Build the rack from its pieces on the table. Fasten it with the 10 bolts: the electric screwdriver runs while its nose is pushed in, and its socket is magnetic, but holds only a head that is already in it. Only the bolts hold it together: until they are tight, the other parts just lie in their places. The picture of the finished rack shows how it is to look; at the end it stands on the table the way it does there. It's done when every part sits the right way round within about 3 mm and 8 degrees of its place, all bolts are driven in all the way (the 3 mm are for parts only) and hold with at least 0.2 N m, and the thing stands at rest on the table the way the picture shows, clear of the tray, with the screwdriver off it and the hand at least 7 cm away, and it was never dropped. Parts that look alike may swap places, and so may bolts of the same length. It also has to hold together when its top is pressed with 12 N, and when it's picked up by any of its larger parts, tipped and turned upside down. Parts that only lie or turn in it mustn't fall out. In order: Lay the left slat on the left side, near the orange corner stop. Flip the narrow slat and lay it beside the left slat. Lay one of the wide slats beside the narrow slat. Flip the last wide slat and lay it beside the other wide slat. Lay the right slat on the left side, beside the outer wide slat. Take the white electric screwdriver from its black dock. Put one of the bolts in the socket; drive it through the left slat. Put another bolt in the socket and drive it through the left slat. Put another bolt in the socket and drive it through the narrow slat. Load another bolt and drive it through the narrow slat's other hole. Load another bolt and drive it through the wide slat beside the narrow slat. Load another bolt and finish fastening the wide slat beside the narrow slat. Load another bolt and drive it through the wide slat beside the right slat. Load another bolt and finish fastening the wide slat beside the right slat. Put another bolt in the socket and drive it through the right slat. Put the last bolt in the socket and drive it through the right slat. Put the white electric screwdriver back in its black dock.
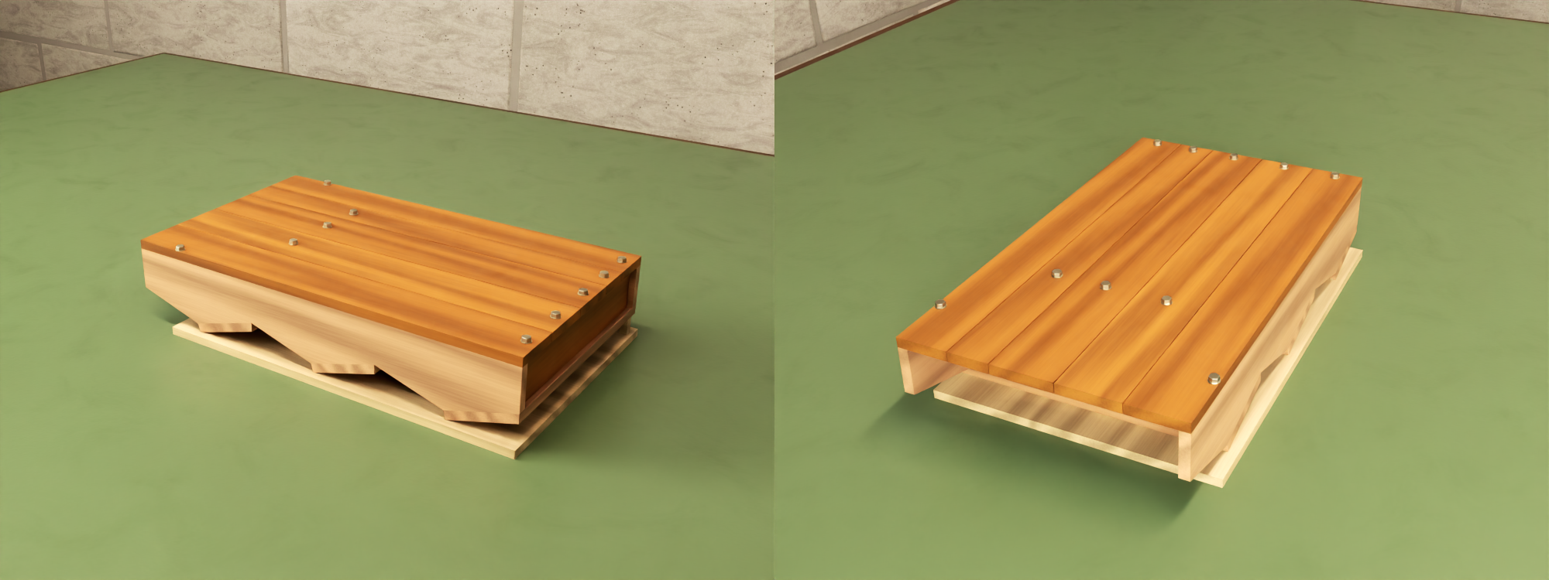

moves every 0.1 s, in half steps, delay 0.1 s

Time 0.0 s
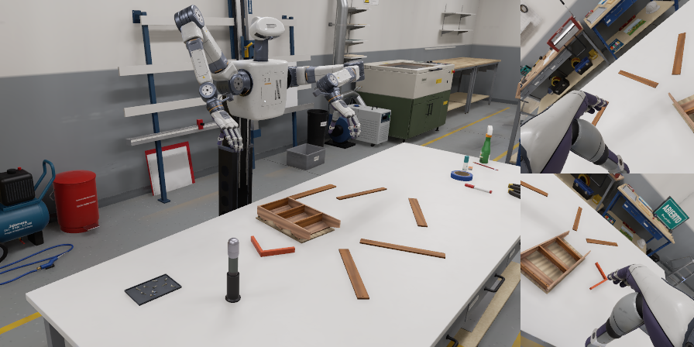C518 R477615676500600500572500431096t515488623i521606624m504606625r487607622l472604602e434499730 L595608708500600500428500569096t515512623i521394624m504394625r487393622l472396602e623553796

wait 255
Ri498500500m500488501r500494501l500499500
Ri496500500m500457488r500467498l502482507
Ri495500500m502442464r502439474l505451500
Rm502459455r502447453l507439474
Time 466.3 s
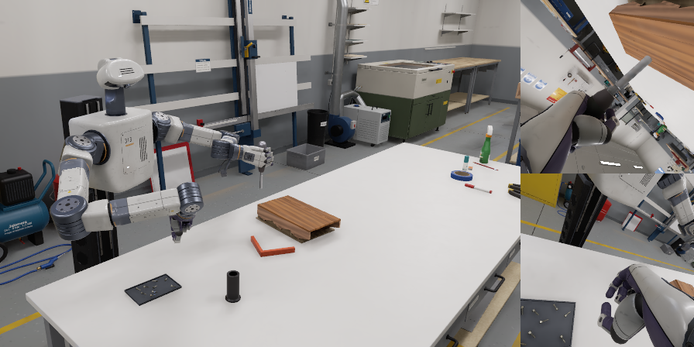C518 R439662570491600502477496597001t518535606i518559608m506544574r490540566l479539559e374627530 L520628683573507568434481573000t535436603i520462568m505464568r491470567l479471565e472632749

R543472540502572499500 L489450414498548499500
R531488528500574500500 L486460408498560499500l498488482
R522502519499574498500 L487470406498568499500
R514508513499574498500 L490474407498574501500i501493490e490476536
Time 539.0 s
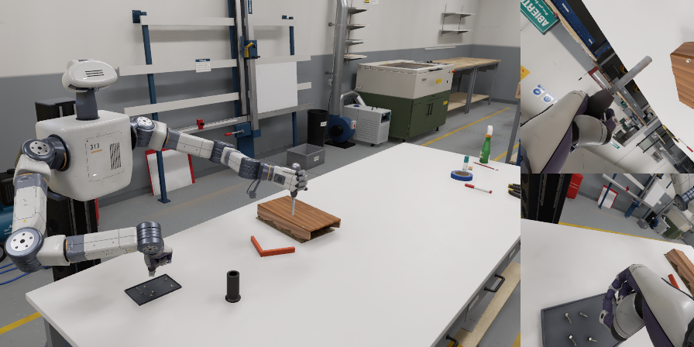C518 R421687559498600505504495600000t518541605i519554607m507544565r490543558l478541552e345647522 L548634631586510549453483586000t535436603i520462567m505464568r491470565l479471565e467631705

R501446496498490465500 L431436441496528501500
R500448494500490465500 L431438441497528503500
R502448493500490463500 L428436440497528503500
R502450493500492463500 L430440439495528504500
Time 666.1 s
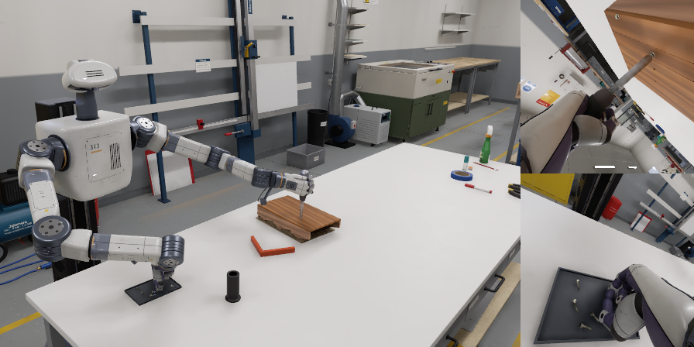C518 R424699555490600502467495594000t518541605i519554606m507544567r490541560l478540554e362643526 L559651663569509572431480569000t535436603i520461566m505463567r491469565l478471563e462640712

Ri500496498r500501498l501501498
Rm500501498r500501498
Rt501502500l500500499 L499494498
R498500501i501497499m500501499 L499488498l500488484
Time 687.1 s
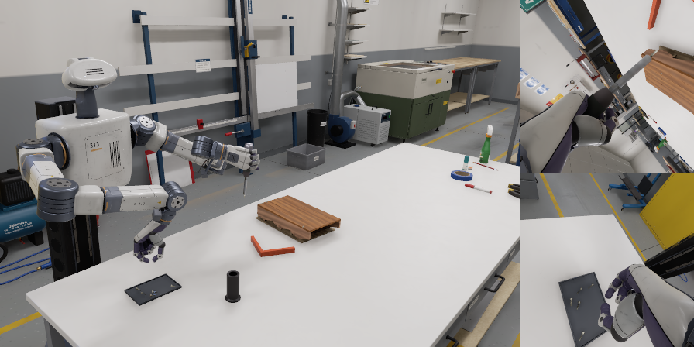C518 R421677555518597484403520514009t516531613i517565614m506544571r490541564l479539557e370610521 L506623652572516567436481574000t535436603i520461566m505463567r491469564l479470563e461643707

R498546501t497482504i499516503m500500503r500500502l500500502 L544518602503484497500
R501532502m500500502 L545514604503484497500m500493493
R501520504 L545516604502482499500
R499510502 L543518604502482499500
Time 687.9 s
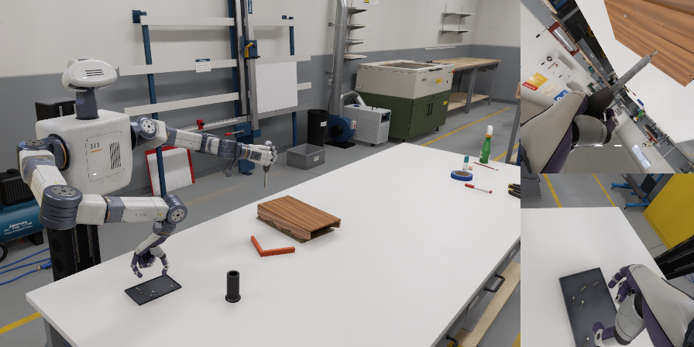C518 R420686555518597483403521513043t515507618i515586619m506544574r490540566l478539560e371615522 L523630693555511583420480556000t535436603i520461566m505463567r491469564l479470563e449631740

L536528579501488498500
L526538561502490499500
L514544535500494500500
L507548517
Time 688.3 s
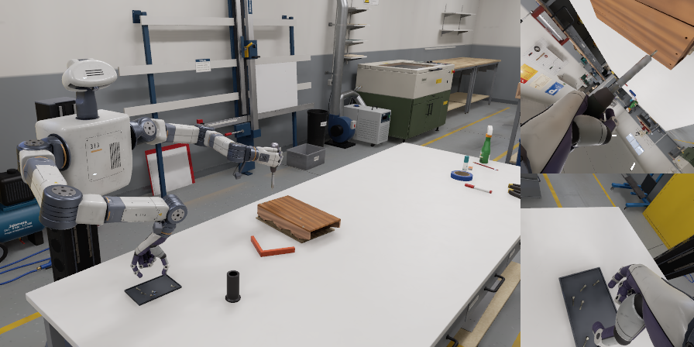C518 R420686555518597483403521513043t515507619i515586619m506544574r490540566l478539560e371616522 L529637708548509587415480549000t535436603i520461566m505463566r491469564l479470563e444624748

L504544505
L500538500m500492494e501508498
Re502494499 L500526500
L499516498r498490491
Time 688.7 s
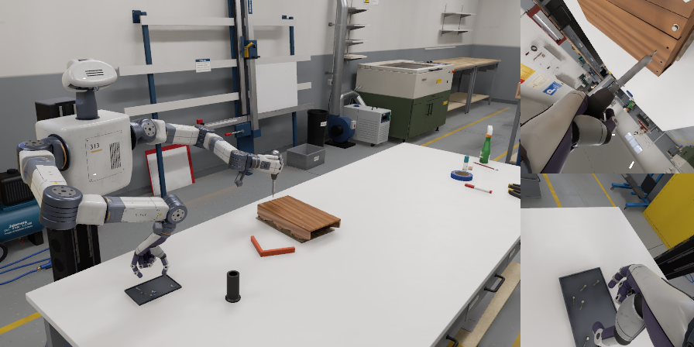C518 R420686555518597483403521513043t515507619i515586619m506544574r490540566l478539560e371616522 L530645709548509587415480549000t535436603i520461566m506463567r491469564l479470563e444625748

L500506500
L500504500
hold
hold
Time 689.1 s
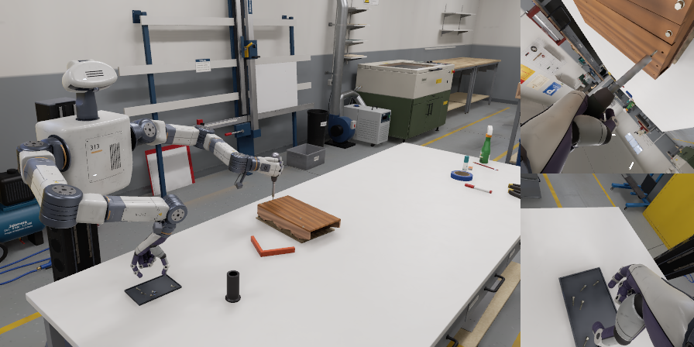C518 R420686555518597483403521513043t515507619i515586619m506544574r490540566l478539560e371615522 L530647709548509587415480549000t535436603i520461566m506463567r491469564l479470563e444626748

hold
hold
Li500494492
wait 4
Lr499489491
hold
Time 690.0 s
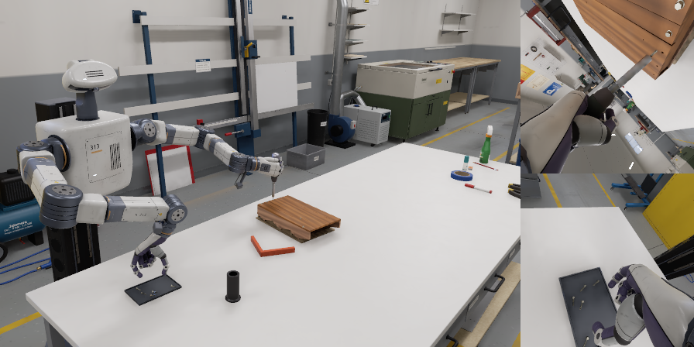C518 R420686555518597483403521513043t515507619i515586619m506544574r490540566l478539560e371615522 L530647709548509587415480549000t535436603i520461566m506463567r491469564l479470563e444626748

hold
Lm499493493
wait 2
L499498504
L499498511r499490491
L500502513
L498506509
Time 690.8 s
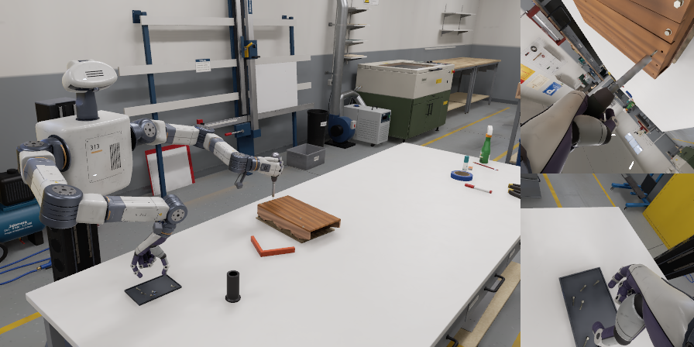C518 R421686555518597483403521513043t515507619i515586619m506544574r490540566l478539560e371615522 L530647710548509587415480549000t535436603i520461566m505463566r491469564l479470563e443625748

L499508504
L500506500
L502502499m500492494
L502502499
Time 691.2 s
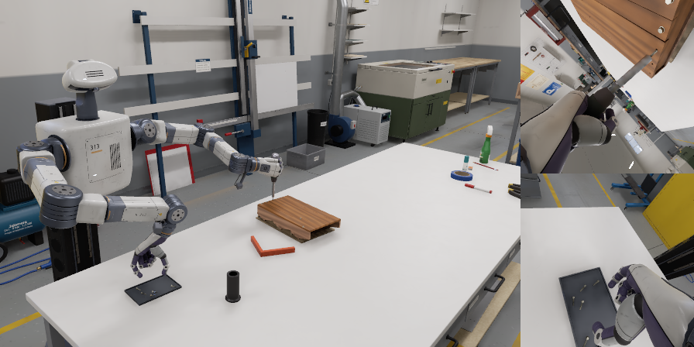C518 R420686555518597483403521513043t515507619i515586619m506544574r490540566l478539560e371615522 L530648712548509587415480549000t535436603i520461566m505463566r491469564l479470563e443624749

L501500502l499489484
L499500502
L496500501
L494500500
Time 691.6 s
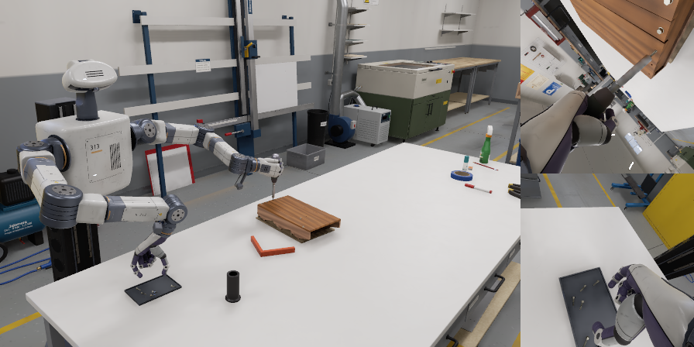C518 R420686555518597483403521513043t515507619i515586619m506544574r490540566l478539560e371615522 L530649712548509587415480549000t535436603i520461566m505463567r491469564l478470563e443624749

L495498497r498490490
L497498497
L501498496
L503500497
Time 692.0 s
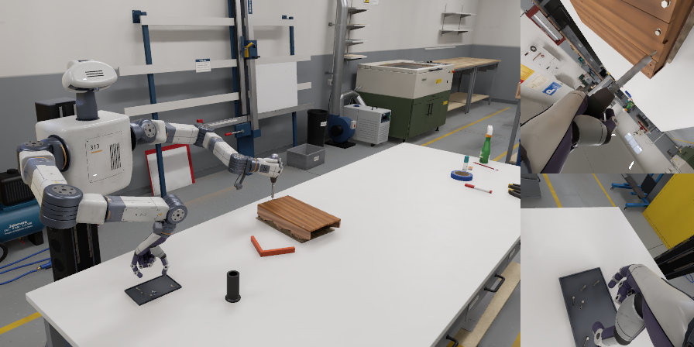C518 R420686555518597483403521513043t515507619i515586619m506544574r490540566l478539560e371615522 L529649711548509587415480549000t535436603i520461566m505463567r491469564l478470563e443624749

L504500499
L505500503
L504498505
L502498506r499490491
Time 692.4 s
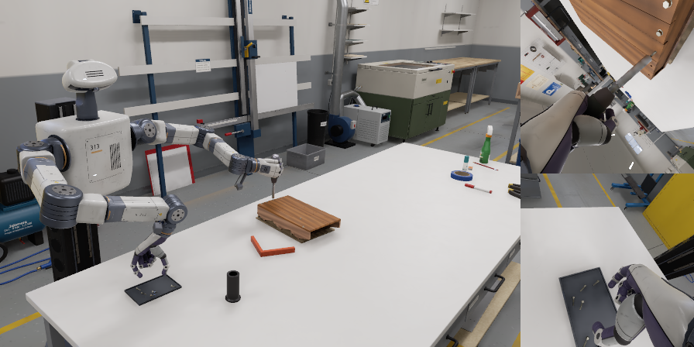C518 R420686555518597483403521513043t515507619i515586619m506544574r490540566l478539560e371615522 L530649711548509587415480549000t535436603i520461566m505463567r491469564l478470563e443625749

L497498503
L496498501
L496498499
L499498498
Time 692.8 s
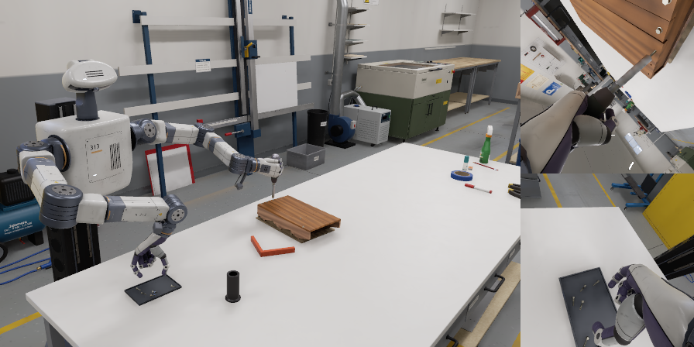C518 R420686555518597483403521513043t515507619i515586619m506544574r490540566l478539560e371615522 L530649712548509587415480549000t535436603i520461566m505463567r491469564l478470563e443624749

L499500496
L499500498
hold
hold
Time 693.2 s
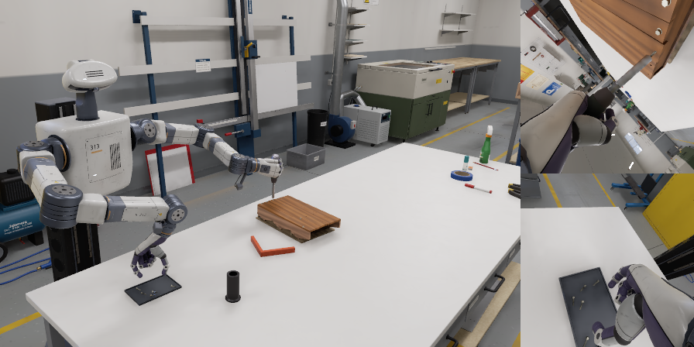C518 R420686555518597483403521513043t515507619i515586619m506544574r490540566l478539560e371615522 L530649712548509587415480549000t535436603i520461566m505463567r491469564l478470563e443624749

Lm499493493
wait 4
Lm500492493
hold
hold
Ll499489485
Lm500492494
hold
L503500497
L505504496
hold
L502504499
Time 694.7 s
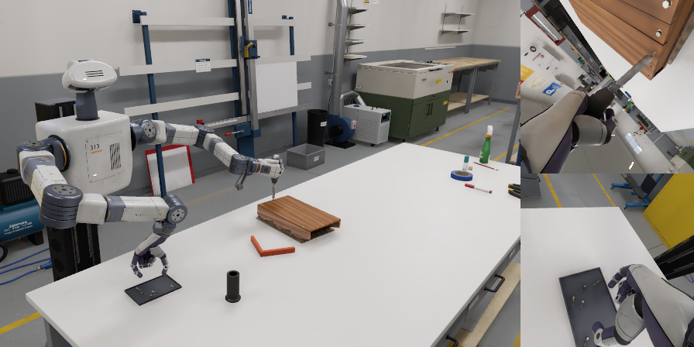C518 R420686555518597483403521513043t515507619i515586619m506544574r490540566l478539560e371615522 L530650711548509587415480549000t535436603i520461566m506463567r491469564l478470563e443625749

L499502498
L498504499
L498502501499498498500r498490491
L500502500i501494492
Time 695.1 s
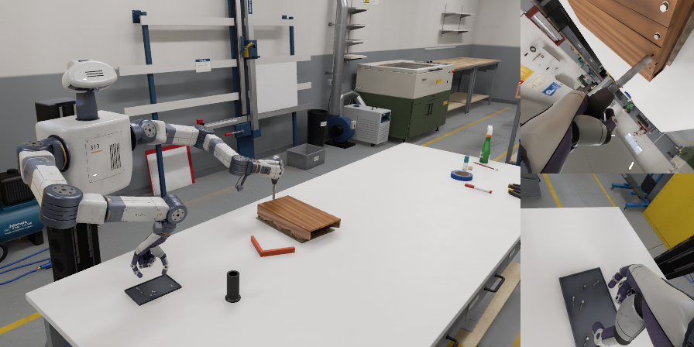C518 R420686555518597483403521513043t515507619i515586619m506544574r490540566l478539560e371615522 L530651711548509587415480549000t535436603i520461566m506463567r491469564l478470563e443626748

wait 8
Li500494492
hold
hold
Lr499489491
hold
Ll500489484
Lm499493493
hold
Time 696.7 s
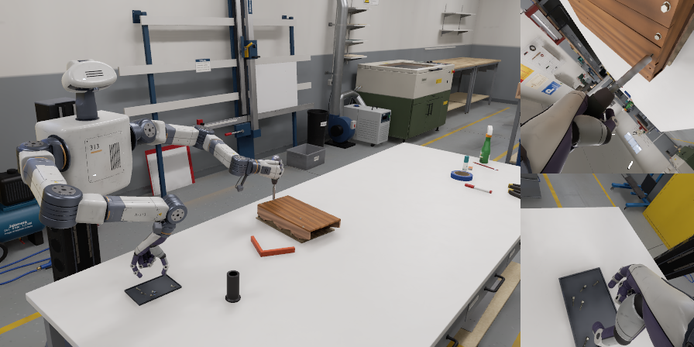C518 R420686555518597483403521513043t515507619i515586619m506544574r490540566l478539560e371615522 L530651711547509588415481548000t535436603i520461566m505463566r491469564l479470563e443626748

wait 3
Ll499489484
hold
L498500501
L498496501
L500494500
hold
L502494499m500492494
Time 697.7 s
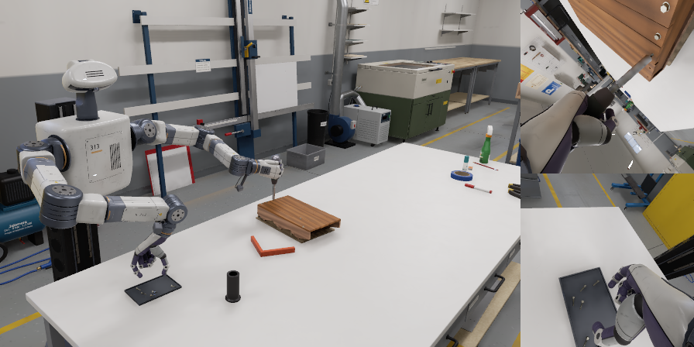C518 R421686555518597483403521513043t515507619i515586619m506544574r490540566l478539560e371615522 L530650711547509588415480548000t535436603i520461566m505463566r491469564l479470563e443626748

L505496496r499490491
L507496494
L505498494
hold
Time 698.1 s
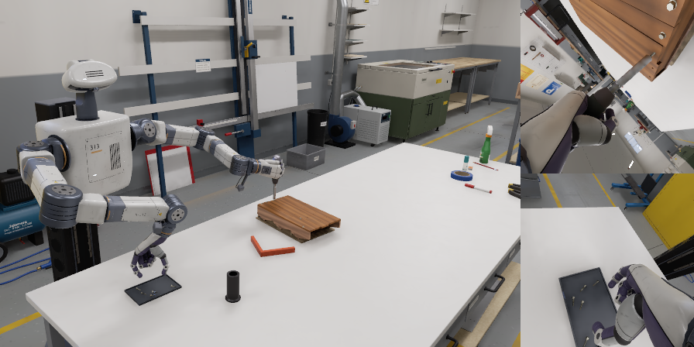C518 R420686555518597483403521513043t515507619i515586619m506544574r490540566l478539560e371615522 L531650710547509588415480548000t535436603i520461566m505463567r491469564l479470563e444627747

L500502500
L500504500
hold
hold
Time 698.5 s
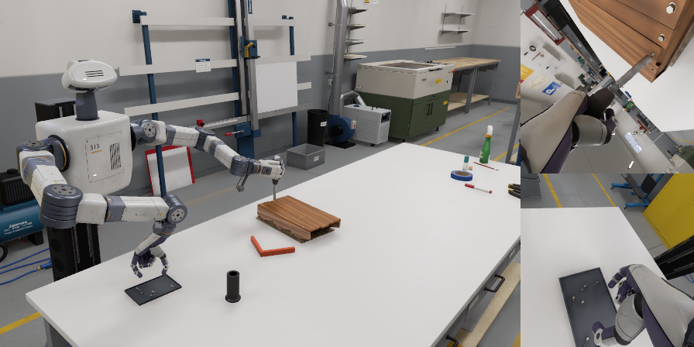C518 R420686555518597483403521513043t515507619i515586619m506544574r490540566l478539560e371615522 L531651710547509588415480548000t535436603i520461566m505463567r491469564l479470563e444628747

Lr498490491
hold
L501498502
hold
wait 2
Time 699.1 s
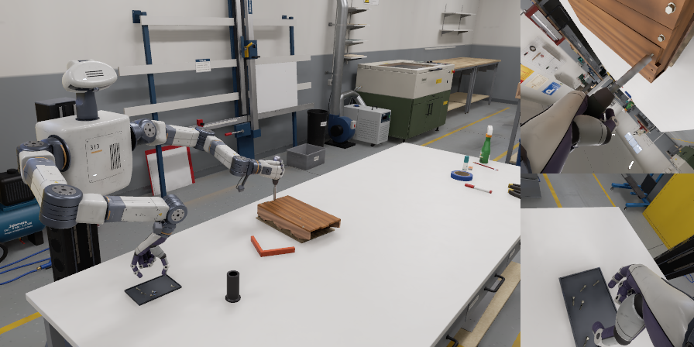C518 R420686555518597483403521513043t515507619i515586619m506544574r490540566l478539560e371615522 L531651710548509588415480548000t535436603i520461566m505463567r491469564l479470563e444628747

hold
hold
hold
Li500494493
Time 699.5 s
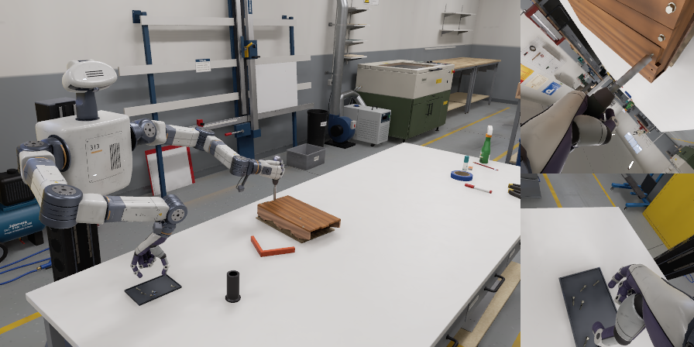C518 R420686555518597483403521513043t515507619i515586619m506544574r490540566l478539560e371615522 L531651710548509588415480548000t535436603i520461566m505463567r491469564l479470563e444628747

hold
hold
Lr499490490
hold
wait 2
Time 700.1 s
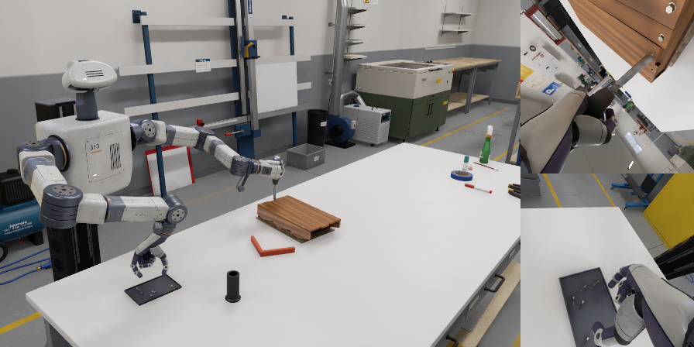C518 R420686555518597483403521513043t515507619i515586619m506544574r490540566l478539560e371615522 L531651710548509588415480548000t535436603i520461566m505463567r491469564l479470563e444628747

Lm500493493
L500500500
hold
Li500494492
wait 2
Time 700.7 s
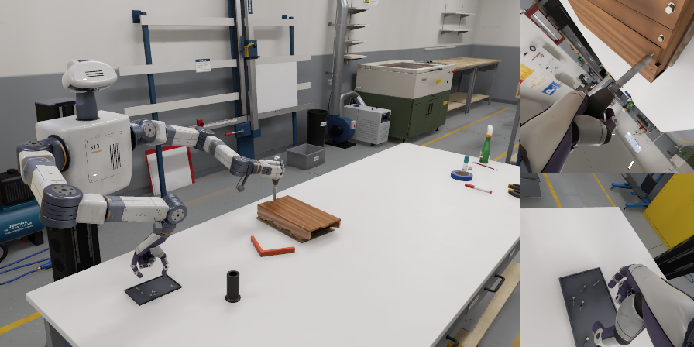C518 R420686555518597483403521513043t515507619i515586619m506544574r490540566l478539560e371615522 L531651710547509588415480548000t535436603i520461566m506463566r491469564l479470563e444628747

hold
L498500501
L498498499r499490491
L498494501
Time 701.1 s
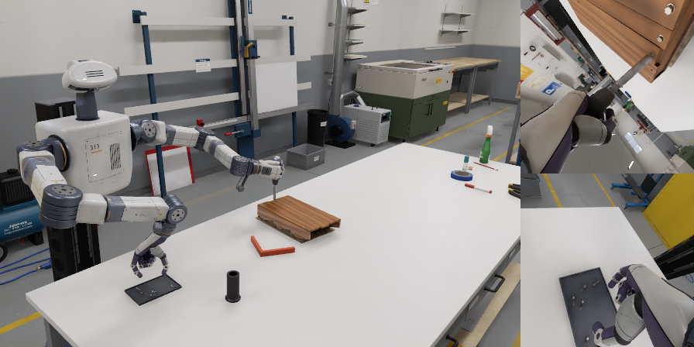C518 R420686555518597483403521513043t515507619i515586619m506544574r490540566l478539560e371615522 L531651710547509588415480548000t535436603i520461566m506463566r491469564l479470563e444628747

hold
L500496500
L503498495
L506498492m499492494l499489485
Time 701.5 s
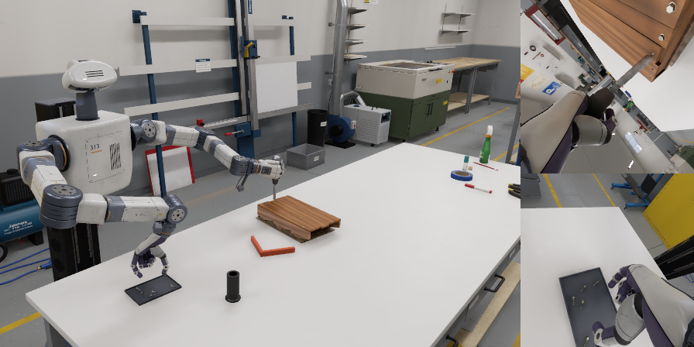C518 R420686555518597483403521513043t515507619i515586619m506544574r490540566l478539560e371615522 L531650710547509588415481548000t535436603i520461566m506463566r491469564l479470563e443628747

hold
hold
L500502500i501494492r498490491
L501504502
